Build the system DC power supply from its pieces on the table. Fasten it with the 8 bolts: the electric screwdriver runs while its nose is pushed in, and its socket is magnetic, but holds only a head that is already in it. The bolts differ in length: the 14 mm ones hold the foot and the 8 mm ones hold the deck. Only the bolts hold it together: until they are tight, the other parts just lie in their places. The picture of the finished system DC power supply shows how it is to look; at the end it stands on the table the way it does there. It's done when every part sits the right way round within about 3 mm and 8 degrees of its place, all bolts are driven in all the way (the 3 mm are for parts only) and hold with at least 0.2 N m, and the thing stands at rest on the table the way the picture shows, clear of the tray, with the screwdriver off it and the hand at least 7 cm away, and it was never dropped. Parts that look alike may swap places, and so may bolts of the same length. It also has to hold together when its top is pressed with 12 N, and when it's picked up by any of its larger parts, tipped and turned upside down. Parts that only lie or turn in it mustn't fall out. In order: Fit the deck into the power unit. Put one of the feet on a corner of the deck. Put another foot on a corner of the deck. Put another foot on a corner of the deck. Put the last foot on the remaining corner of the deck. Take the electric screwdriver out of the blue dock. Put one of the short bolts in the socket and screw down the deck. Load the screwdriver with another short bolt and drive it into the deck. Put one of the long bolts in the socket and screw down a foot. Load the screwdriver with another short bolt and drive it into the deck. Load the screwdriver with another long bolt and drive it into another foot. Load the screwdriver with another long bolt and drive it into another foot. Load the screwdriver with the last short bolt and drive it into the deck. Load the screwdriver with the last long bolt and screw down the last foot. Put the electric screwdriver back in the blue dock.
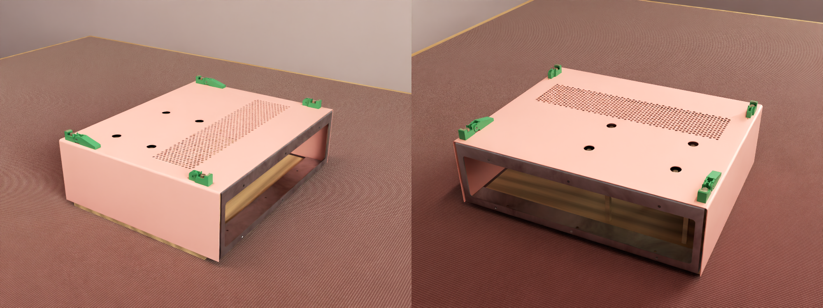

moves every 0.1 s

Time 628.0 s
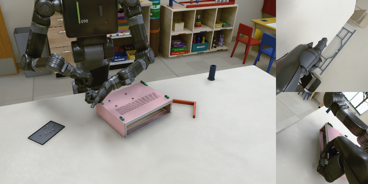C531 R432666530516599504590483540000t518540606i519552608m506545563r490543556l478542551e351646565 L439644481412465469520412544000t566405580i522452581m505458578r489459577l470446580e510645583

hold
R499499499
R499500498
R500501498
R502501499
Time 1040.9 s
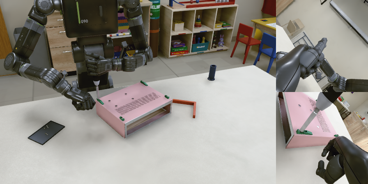C531 R436674490515599496599485495004t517533606i518561607m507543574r490541566l479539560e346634537 L435621516403491522521511597000t565405580i522459576m505466569r489468568l471454576e509649601

L500500502
hold
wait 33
L501500501
L501502501
hold
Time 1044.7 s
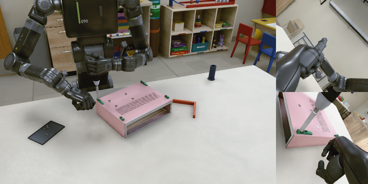C531 R436674490515599496599485495004t517533606i518561607m507543574r490541566l479539560e346634537 L435621517403492522521512597000t566405580i522459576m505466569r489468567l471454576e509649601

L500502500
L500502500
L500502500
L500502500
L501503500
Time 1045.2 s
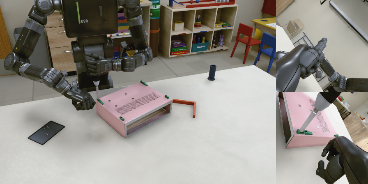C531 R436674490515599496599485495004t517533606i518561607m507543574r490541566l479539560e346634537 L435621517403492522521512597000t566405580i522459576m505466569r489468567l471454576e509649601

hold
hold
hold
L501503500
hold
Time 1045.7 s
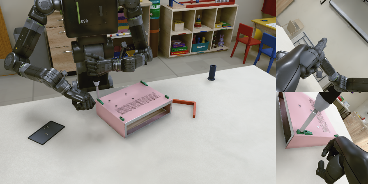C531 R436674490515599496599485495004t517533606i518561607m507543574r490541566l479539560e346634537 L435622517403492522521512597000t566405580i522459576m505466569r489468567l471454576e509649602

hold
hold
hold
hold
hold
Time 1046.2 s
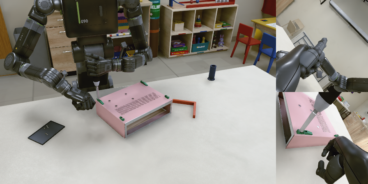C531 R436674490515599496599485495004t517533606i518561607m507543574r490541566l479539560e346634537 L435622517403492522521512597000t566405580i522459576m505466569r489468567l471454576e509649602

hold
Le491502503
L501502500
L501503500
hold
